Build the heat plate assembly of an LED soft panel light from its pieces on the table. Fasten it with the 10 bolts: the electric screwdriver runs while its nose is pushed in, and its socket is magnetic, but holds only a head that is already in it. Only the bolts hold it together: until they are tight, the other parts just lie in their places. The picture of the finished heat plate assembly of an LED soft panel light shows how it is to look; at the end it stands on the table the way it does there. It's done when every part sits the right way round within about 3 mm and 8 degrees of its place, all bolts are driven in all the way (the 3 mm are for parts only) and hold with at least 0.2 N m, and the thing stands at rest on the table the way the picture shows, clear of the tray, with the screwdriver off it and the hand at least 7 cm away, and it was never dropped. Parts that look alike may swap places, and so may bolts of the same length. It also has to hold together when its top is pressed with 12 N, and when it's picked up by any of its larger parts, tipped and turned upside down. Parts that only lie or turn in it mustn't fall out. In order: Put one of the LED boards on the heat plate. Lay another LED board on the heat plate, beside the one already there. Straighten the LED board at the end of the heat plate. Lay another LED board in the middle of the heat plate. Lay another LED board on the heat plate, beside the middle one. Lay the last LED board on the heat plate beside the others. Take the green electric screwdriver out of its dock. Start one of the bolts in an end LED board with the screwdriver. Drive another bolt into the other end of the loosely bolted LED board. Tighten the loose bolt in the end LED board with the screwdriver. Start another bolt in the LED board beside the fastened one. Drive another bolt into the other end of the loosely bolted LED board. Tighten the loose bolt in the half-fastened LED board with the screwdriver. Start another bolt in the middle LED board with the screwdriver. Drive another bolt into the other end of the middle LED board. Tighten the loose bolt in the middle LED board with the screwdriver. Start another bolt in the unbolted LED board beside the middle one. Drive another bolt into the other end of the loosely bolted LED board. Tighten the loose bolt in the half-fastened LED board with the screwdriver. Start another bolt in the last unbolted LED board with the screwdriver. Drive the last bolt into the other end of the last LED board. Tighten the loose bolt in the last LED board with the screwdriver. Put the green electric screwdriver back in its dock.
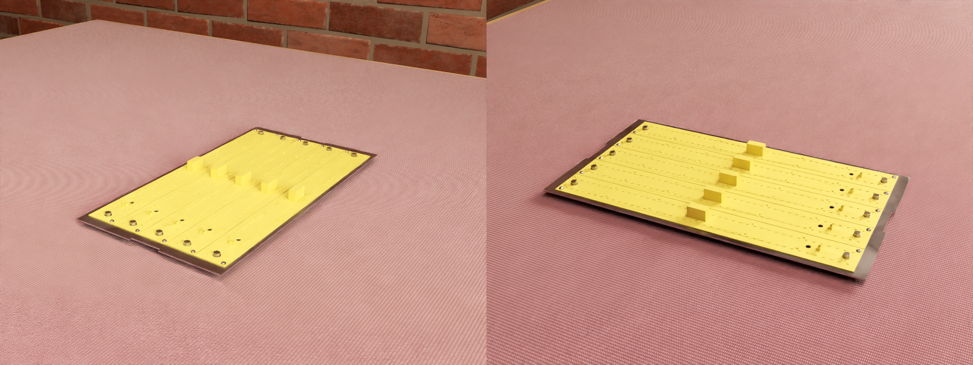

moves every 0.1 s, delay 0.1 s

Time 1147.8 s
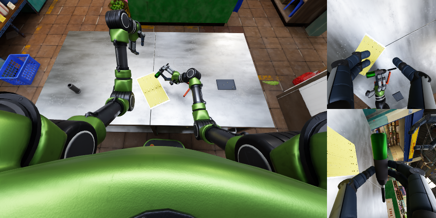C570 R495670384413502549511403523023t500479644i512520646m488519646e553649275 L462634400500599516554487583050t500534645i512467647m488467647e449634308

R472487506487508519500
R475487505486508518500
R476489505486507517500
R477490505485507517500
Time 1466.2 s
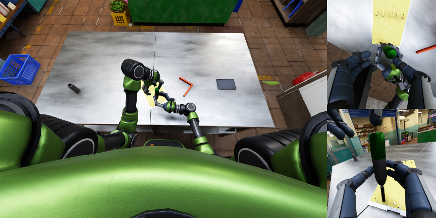C569 R490676339426501567566519572023t500477644i512517646m488517646e558655232 L485650337501600504589497546050t500534646i512468646m488467647e451654265

R514507514485500514500 L505442515516500496500
R509504509 L505447514515500495500
R505500506495500504500 L504455512513500496500
R503496503 L503463509511500496500
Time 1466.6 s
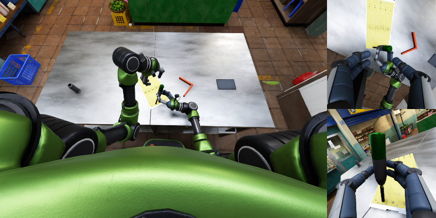C569 R494678344426501567562540568023t500477644i512517646m488517646e556655237 L487631342506598521588485544049t500534646i512468646m488467647e454651276

R502493503 L503473506508500498500
L502484503
hold
L500498499501500500500
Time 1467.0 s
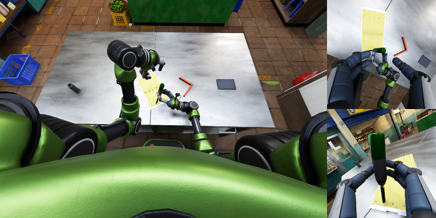C569 R495676345426501567562541567023t500477644i512517646m488517646e556655238 L488622345509595529588479543049t500534646i512468646m488467647e456649282

hold
hold
hold
Rt500520493
hold
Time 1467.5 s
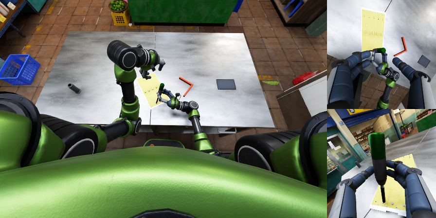C569 R495676345426501567562541567023t500477644i512517646m488517646e556655238 L488622345509595530588479543049t500534646i512468646m488467647e456649282

hold
hold
hold
hold
hold
hold
hold
hold
hold
hold
hold
hold
hold
hold
hold
hold
hold
hold
hold
Ri500481492
hold
hold
hold
hold
hold
hold
hold
hold
hold
hold
hold
hold
hold
hold
hold
hold
hold
hold
hold
hold
hold
hold
hold
hold
hold
hold
hold
hold
hold
hold
hold
hold
hold
hold
hold
hold
hold
hold
hold
hold
hold
hold
hold
hold
Rt500519493
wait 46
Rt500519494
hold
hold
Rm500483493
Rt500520493
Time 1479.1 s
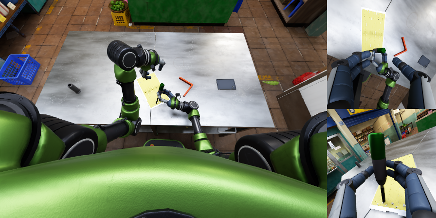C569 R495676345426501567562541567023t500476645i512516646m488517646e556655238 L488622345509595530588479543049t500534646i512468646m488467647e456649282

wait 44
R503495500501501500500
R507487500501502499500
R518483501501505498500
R533483502500509497500
R546486505500513496500
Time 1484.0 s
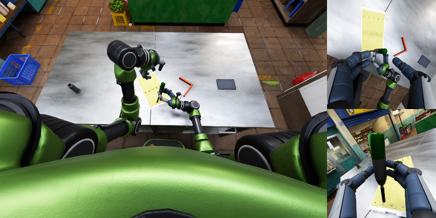C569 R497674345427501568563540567023t500476645i512516646m488517646e556655236 L488622345509595530588479543049t500534646i512468646m488467647e456649282

R554488509501515496500
R558489511501516495500
R560490510501516495500
R561490509501516495500
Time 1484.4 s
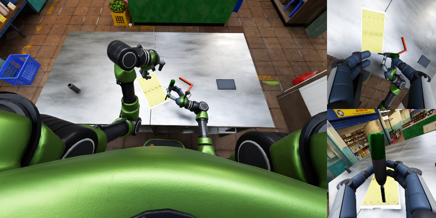C569 R512670348437504578573537557023t500476645i512516646m488517646e555655230 L488622345509595530588479543049t500534646i512468646m488467647e456649282

R561490508501517495500
R561489508502517495500
R560491508501517495500
R560492508501517495500
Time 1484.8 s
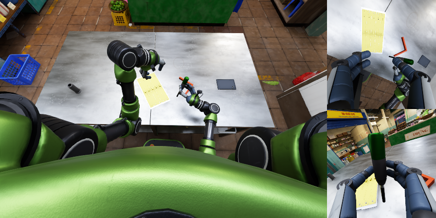C569 R533667351453506588585531542023t500476645i512516646m488517646e551654227 L488622345509595530588479543049t500534646i512468646m488467647e456649282

R561494509501517495500
R561495509501517495500
R561496509501517495500
R560497509501517494500
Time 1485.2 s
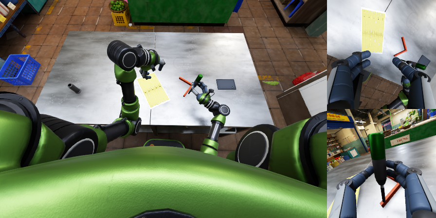C569 R557664355474508596594525523023t500476645i512516646m488517646e549654229 L488622345509595530588479543049t500534646i512468646m488467647e456649282

R559497509501516494500
R558497510501516494500
R557498511501517495500
R556500512501517495500
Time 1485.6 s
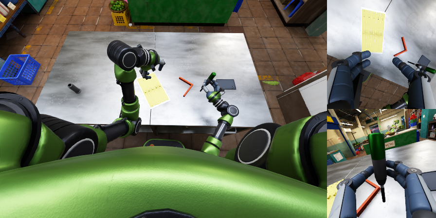C569 R578664359493508599598518506023t500476645i512516646m488517646e550655234 L488622345509595530588479543049t500534646i512468646m488467647e456649282

R556501513501517495500
R556503513501517495500
R558502514501517495500
R558503513501516495500
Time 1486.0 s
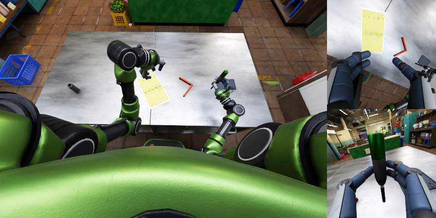C569 R598664363513506599598513487023t500476645i512516646m488517646e554655239 L488622345509595530588479543049t500534646i512468646m488467647e456649282

R557505512501516495500
R556506512500516495500
R555505514500517495500
R552504514501516495500
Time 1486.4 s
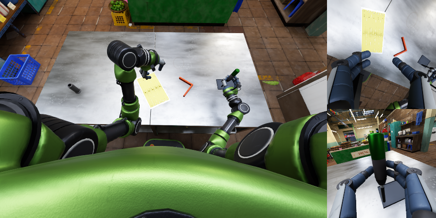C569 R618666368531504595595507469023t500476645i512516646m488517646e560655246 L488622345509595530588479543049t500534646i512468646m488467647e455649282

R547504513501515495500
R541505510501513496500
R534505508500511496500
R525507505500508497500
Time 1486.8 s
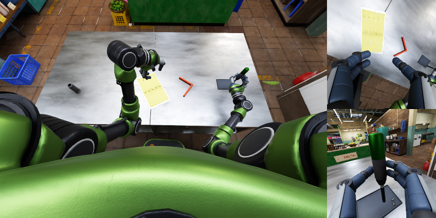C569 R636668373548500588588503452023t500476645i512516646m488517646e566654253 L487622345509595530588479543049t500534646i512468646m488467647e455649282

R515510501
R507511499
R502507498500501500500
hold
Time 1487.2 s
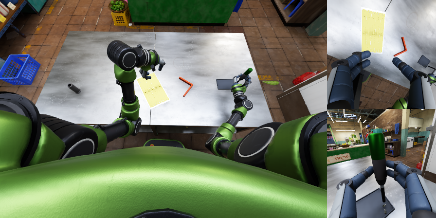C569 R643672374554499584584500446023t500476645i512516646m488517646e569653256 L487622344509595530588479543049t500534646i512468646m488467647e455649282

hold
hold
hold
hold
hold
hold
hold
hold
hold
hold
hold
hold
hold
Ri500482493
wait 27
R498499499
R497501499
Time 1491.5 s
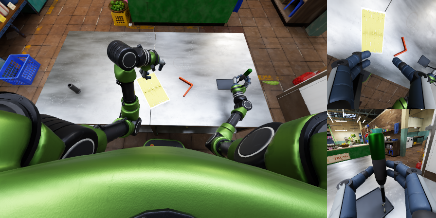C569 R643673374554499584584500446023t500476645i512516646m488517646e569653256 L487622344509595530588479543049t500534646i512468646m488467647e455649282

R496503499501500500500
R496504498
R497503498
R498502498
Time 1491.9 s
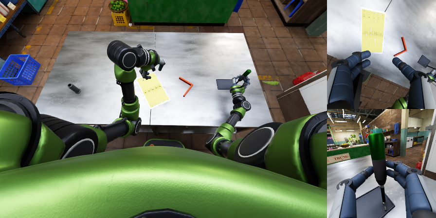C569 R642674374554499584584501446023t500476645i512516646m488517646e569653256 L487622345509595530588479543049t500534646i512468646m488467647e455649282

hold
hold
R499499499
hold
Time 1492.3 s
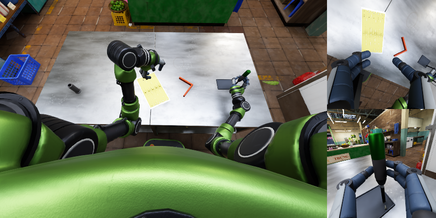C569 R642675373554499584584501446023t500476645i512516646m488517646e569653256 L487622345509595530588479543049t500534646i512468646m488467647e455649282

R499499499
hold
R499499499
R499500499
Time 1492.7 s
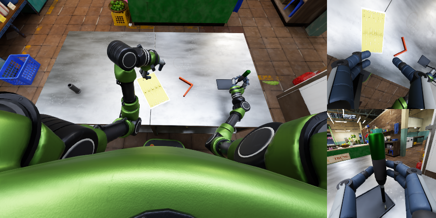C569 R642675373554499584584501446023t500476645i512516646m488517646e569653256 L487622344509595530588479543049t500534646i512468646m488467647e455649282

R499500500
R499500500
R499500500
R499498499
hold
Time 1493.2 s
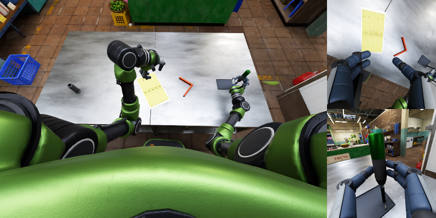C569 R642676374554499584584501446023t500476645i512516646m488517646e569653257 L487622345509595530588479543049t500534646i512468646m488467647e455649282

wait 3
Rt500521492
hold
hold
R499499501
R499499505
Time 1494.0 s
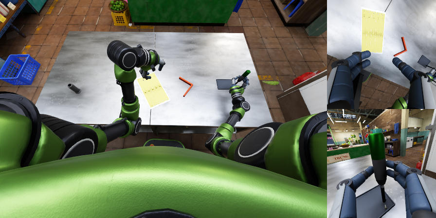C569 R642675374554499584584501446023t500476645i512516646m488517646e569653256 L487622345509595530588479543049t500534646i512468646m488467647e455649282

R498500509
R497500513
R497500514500499500500
R498500515500496500500
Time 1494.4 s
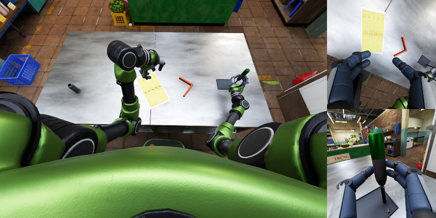C569 R641676376554499584584501446023t500476645i512516646m488517646e570653258 L487622345509595530588479543049t500534646i512468646m488467647e455649282

R499500515500492500500
R499500515500488500500
R500500515500487500500
R499499515500489500500
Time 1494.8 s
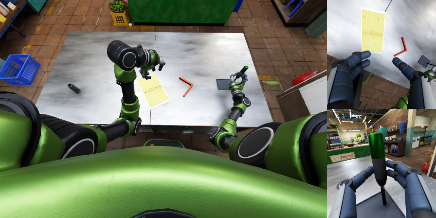C569 R641676383546499589589501454023t500476645i512516647m488517646e575651263 L488622345509595530588479543049t500534646i512468646m488467647e456649282

R499499515500492500500m500484494
R498499514
R498499511
R498499506
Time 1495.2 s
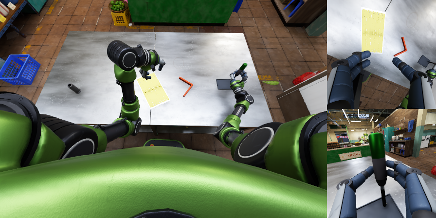C569 R641676387538499593593500462023t500476645i512516647m488517646e581648269 L487622345509595530588479543049t500534646i512468646m488467647e455649282

hold
R499498500
hold
R500496499
